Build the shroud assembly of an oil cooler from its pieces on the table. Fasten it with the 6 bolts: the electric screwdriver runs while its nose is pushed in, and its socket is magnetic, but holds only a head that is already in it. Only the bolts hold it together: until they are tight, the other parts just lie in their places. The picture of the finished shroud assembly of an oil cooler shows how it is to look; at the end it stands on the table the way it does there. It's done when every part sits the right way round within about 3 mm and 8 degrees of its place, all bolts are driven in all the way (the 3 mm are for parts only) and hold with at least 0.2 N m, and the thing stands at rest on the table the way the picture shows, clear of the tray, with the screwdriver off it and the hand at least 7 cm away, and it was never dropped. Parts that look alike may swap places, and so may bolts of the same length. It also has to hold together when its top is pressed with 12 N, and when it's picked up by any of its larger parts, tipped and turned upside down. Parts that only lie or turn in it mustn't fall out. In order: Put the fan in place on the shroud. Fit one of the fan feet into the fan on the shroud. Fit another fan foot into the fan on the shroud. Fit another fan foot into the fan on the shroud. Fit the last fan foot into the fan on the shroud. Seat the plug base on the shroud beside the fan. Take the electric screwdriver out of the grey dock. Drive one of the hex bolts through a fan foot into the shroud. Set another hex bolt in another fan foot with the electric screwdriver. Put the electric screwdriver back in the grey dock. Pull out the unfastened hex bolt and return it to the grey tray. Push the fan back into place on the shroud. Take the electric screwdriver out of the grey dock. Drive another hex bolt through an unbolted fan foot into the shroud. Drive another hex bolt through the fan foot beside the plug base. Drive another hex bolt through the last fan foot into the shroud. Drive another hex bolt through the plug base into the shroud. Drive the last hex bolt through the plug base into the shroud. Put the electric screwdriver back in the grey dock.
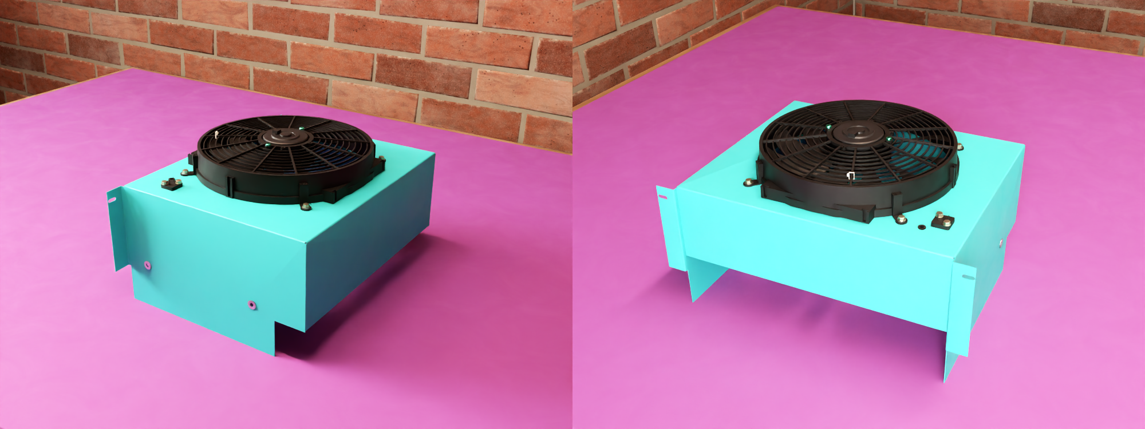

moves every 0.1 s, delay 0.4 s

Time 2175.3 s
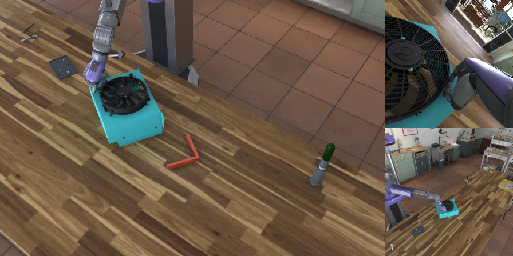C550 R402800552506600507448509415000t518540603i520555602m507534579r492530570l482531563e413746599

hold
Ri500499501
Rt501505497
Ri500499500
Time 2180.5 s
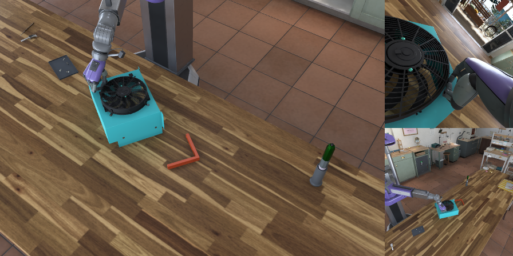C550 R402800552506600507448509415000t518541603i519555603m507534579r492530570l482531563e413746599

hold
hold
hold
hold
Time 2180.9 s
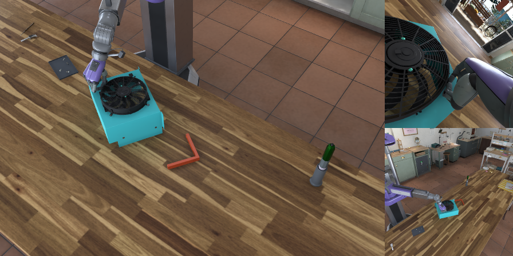C550 R402800552506600507448509415000t518541603i519555603m507534579r492530570l482531563e413746599

hold
hold
hold
hold
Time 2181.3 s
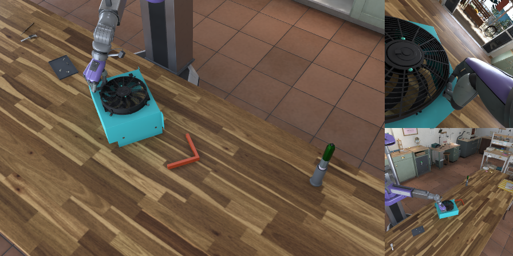C550 R402800552506600507448509415000t518541603i519555603m507534579r492530570l482531563e413745599

hold
hold
hold
hold
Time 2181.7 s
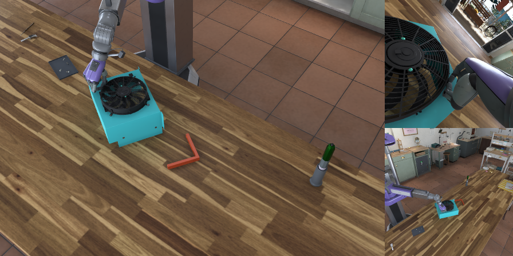C550 R402800552506600507448509415000t518541603i519555603m507534579r492530570l482531563e413745599

Rt500502498r499500500
Rt500499500i500499500r500501500l500500499
Ri500501500r501500500l500500499
Rt500499500r500500499l501500500
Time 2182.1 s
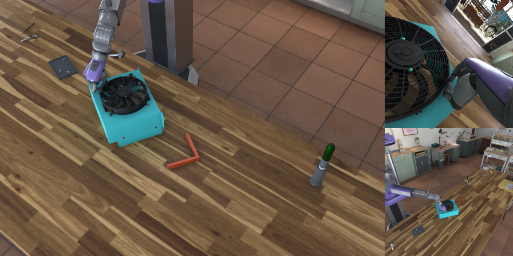C550 R402800552506600507448509415000t518541603i519555603m507534579r492530570l482531563e413745599

Ri499502501l500500501
Rt500498501i499502501
Rt500497501i499503501
Ri500502500
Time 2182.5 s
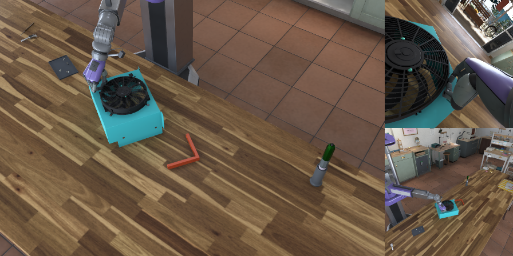C550 R402800552506600507448509415000t518540603i519555602m507534579r492530571l482531562e413745599

Rt500499499i500502500m500500501r500500501
Rt500500499m500501503r500501503l500501502
Rt500497500i499503501r500500505
Rt500495500i499504501m500501503r500500505l500501502
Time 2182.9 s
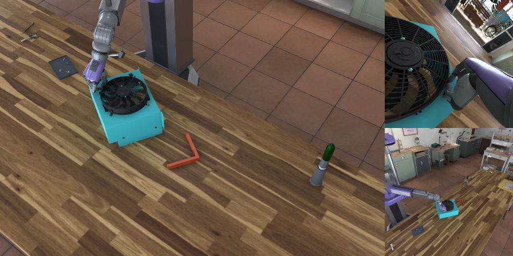C550 R402800552506600507448509415000t518537604i519558604m507534579r492530571l482531563e413746599

Rm499501503r500500504l500501505
Rm499501503
Rm500501503l500500504
hold
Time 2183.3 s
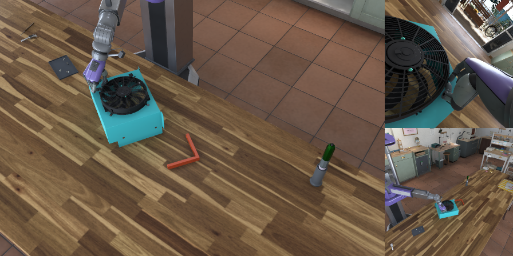C550 R402800552506600507448509415000t518535604i519561604m507535582r492531574l482532565e413746599

Rm500500502
hold
hold
hold
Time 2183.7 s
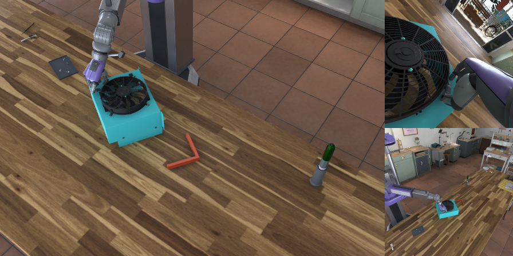C550 R402800552506600507448509415003t518532603i518563604m507536586r492531578l482532570e413746599

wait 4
R499496502499500500500t500499500i500501500
R498493503497500502500
R498493503496500502500
R500495501497500501500
R500498501
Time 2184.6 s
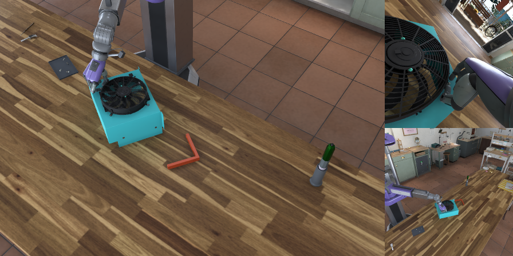C550 R402800552506600507448509415003t518532603i518563604m506536587r492531578l482532570e413745599

R500499501
hold
hold
hold
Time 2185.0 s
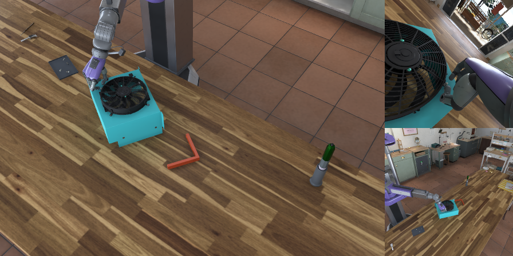C550 R402798553504600503448505415004t518531603i518564604m506536587r492531578l482532570e414745602

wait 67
R500501501499500501500t499501500i500499500
R500504501496500503500t500503499i501497499m500499498r500500498l501500499
R500506501495500504500t500506498i501494498m500498496r500499496l502499496
R500506501495500503500t500500501i500501501m500501500r499501500l500501501
R500504501
R500503501i499503501l500501502
R500502501m500500501r500500501l500500501
